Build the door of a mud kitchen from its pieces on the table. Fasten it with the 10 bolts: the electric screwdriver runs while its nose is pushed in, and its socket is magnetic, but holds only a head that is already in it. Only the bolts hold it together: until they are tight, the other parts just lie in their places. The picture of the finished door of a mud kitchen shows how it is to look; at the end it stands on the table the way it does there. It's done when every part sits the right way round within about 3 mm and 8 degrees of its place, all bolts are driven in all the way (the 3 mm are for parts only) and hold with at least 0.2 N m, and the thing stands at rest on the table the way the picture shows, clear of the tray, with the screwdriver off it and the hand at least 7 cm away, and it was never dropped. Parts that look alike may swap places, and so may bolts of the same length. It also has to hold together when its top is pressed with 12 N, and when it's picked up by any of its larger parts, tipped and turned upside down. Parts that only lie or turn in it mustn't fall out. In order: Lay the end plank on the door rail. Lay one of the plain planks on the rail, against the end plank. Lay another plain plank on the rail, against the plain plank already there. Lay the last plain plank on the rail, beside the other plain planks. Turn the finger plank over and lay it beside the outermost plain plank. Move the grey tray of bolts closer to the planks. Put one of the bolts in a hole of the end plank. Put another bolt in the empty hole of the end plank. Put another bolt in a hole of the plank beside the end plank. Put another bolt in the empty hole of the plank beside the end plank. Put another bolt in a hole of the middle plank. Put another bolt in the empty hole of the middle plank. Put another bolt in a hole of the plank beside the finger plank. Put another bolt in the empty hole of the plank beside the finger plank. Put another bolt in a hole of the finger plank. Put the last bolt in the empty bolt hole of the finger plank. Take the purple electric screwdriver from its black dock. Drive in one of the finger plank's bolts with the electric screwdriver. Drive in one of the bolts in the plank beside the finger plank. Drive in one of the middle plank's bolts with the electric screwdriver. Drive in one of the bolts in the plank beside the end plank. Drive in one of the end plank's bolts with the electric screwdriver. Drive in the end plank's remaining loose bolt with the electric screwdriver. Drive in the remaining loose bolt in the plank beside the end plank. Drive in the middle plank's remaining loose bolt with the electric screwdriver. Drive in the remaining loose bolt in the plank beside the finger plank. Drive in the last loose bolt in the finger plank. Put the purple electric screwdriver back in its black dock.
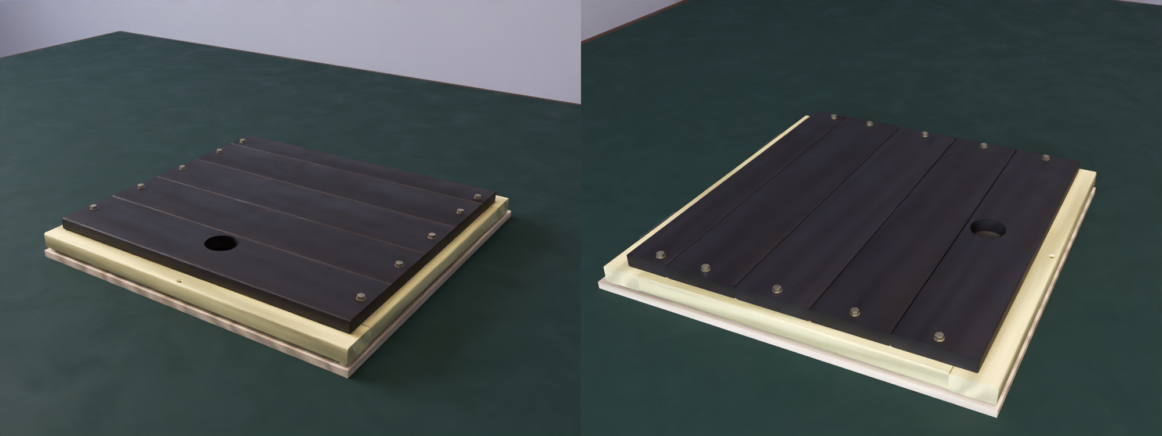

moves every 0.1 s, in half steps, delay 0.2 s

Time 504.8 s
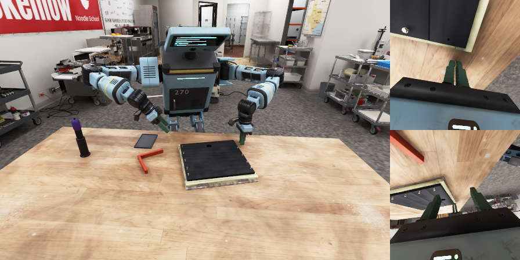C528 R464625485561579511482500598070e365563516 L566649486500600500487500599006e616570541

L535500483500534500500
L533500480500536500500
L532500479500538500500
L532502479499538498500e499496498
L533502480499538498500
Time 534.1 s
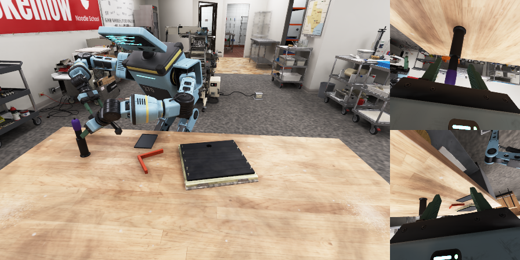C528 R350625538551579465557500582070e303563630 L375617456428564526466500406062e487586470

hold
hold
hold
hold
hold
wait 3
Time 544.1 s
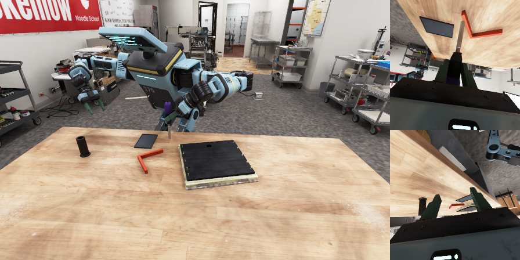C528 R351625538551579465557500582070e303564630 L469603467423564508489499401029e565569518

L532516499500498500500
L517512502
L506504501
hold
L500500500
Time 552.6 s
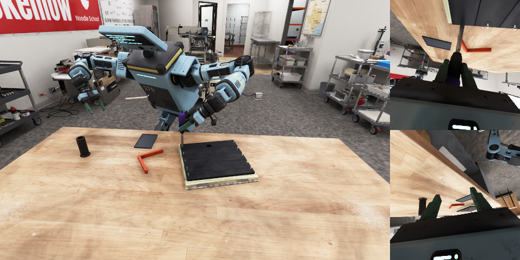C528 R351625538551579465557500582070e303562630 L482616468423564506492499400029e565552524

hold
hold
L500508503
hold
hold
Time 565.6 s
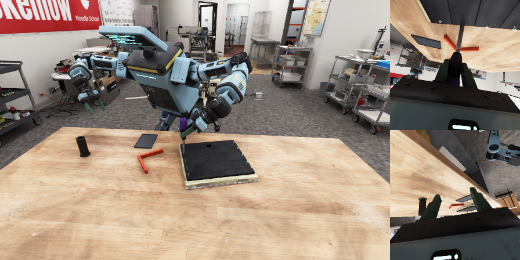C528 R351625538551579465557500582070e303563630 L484616453423564506492500400029e558547512

hold
L500512500
hold
hold
L498510501
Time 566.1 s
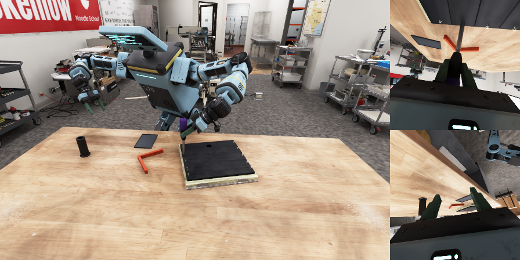C528 R351625538551579465557500582070e303563630 L484616453423564506492499400029e558548512

hold
hold
hold
hold
L500510500
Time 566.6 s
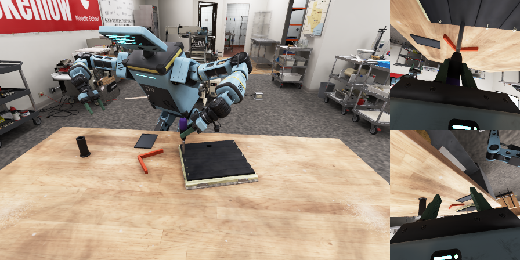C528 R351625538551579465557500582070e303563630 L484616453423563505493499400029e558548512

hold
hold
hold
hold
hold
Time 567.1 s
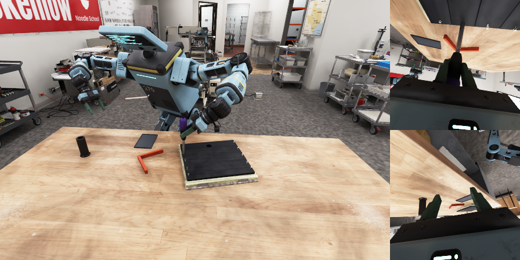C528 R351625538551579465557500582070e303563630 L484616453423563506492500400029e558548512

L501512502
hold
L500510500
L500508500
L500504500
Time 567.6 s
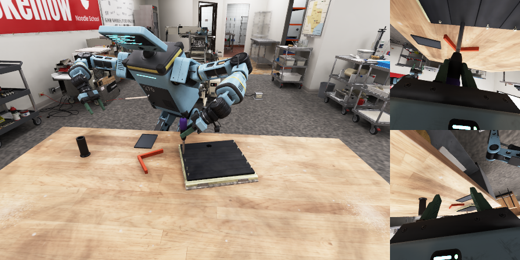C528 R351625538551579465557500582070e303563630 L484616453423563505492499400029e558548512

L501500502
L501494502
L501488502
L500480500
L500472497
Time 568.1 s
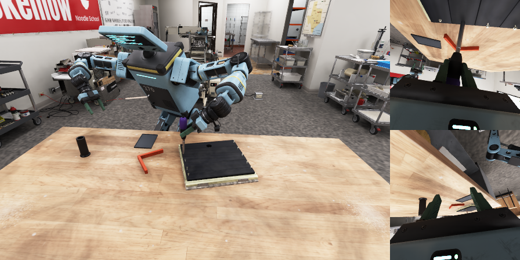C528 R351625538551579465557500582070e303563630 L484615453423563505492499400029e558547512

L502476489
L505480474
L507486462
L507492457
L506498458
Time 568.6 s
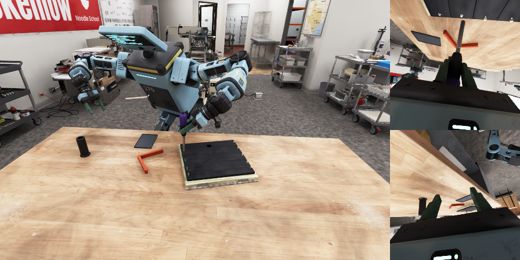C528 R351625538551579465557500582070e303563630 L485610450423564506492500400029e557546512

L507500460
L506502468
L503504480500500500500
L501504492
hold
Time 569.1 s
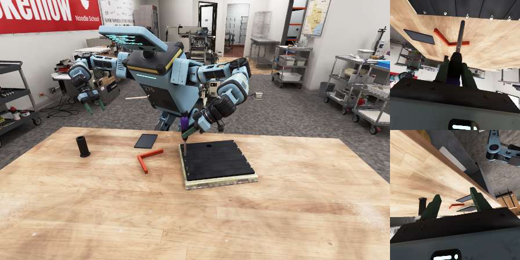C528 R351625538551579465557500582070e303563630 L487609439423564506492500400029e556553506

hold
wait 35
L500500500
L497504500
L497508500
L497508500
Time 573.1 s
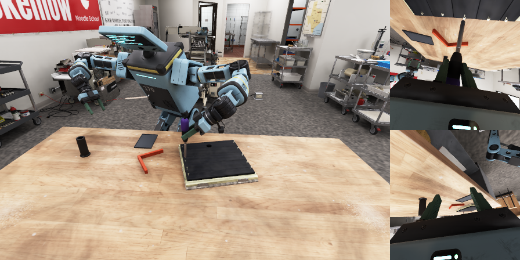C528 R351625538551579465557500582070e303563630 L487610438423564506492500400029e556555505

L500508500
L500508500
L500510500
L500510500
L500498500
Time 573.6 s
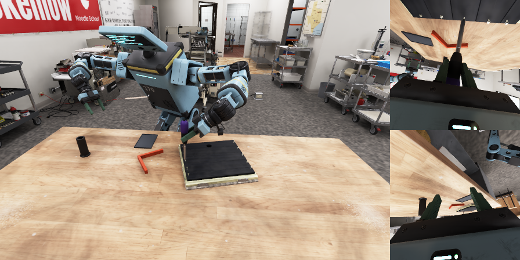C528 R351625538551579465557500582070e303563630 L486613438423564506492500400029e556556504

hold
hold
hold
hold
hold
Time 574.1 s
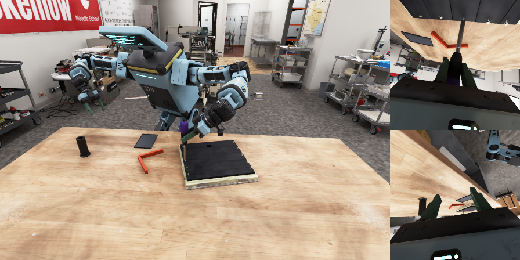C528 R351625538551579465557500582070e303563630 L486613438423564506492500400029e556556504

hold
hold
L503498500
hold
L502500499
L500502500
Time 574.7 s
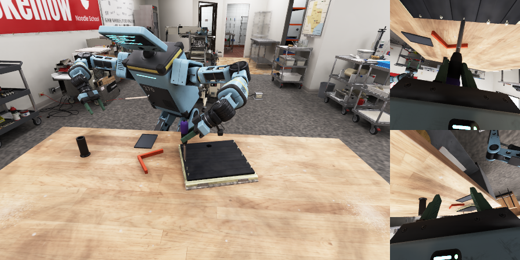C528 R351625538551579465557500582070e303563630 L486613438423564506492500400029e556556504

L500504500
L500498500
hold
hold
hold
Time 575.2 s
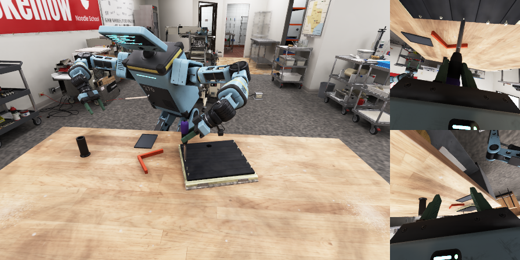C528 R351625538551579465557500582070e303563630 L486613438423564506492500400029e556556504

hold
hold
hold
L500502500
L500506500
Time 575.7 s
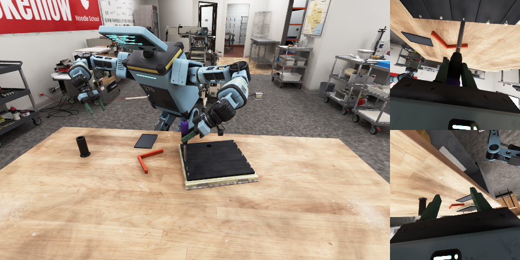C528 R351625538551579465557500582070e303563630 L486613438423564506492500400029e556556504

L500510500
L500512500
hold
L500510500
L500510500
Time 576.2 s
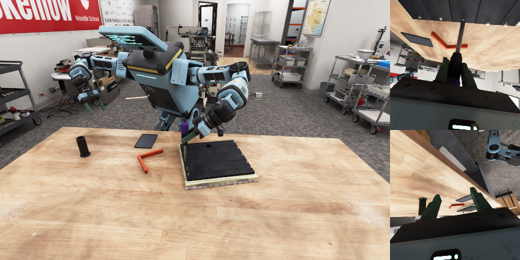C528 R351625538551579465557500582070e303563630 L486614438423564506492500400029e556557504

L500512500
hold
hold
hold
L500512500
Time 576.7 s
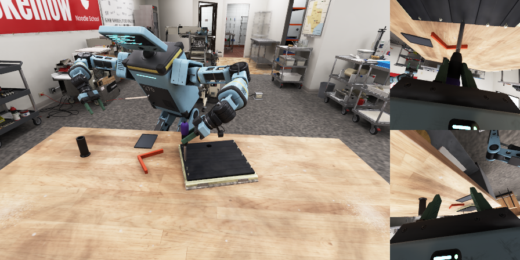C528 R351625538551579465557500582070e303563630 L486615438423564506492500400029e556557504

hold
hold
hold
L498512501
hold
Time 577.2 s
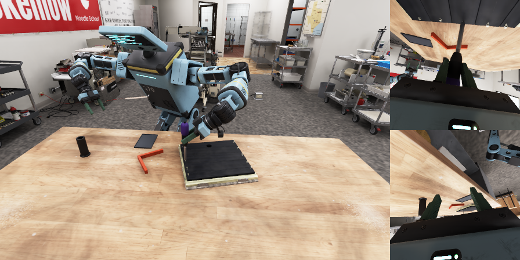C528 R351625538551579465557500582070e303563630 L487615438423563506492500400029e556557504

hold
hold
hold
hold
hold
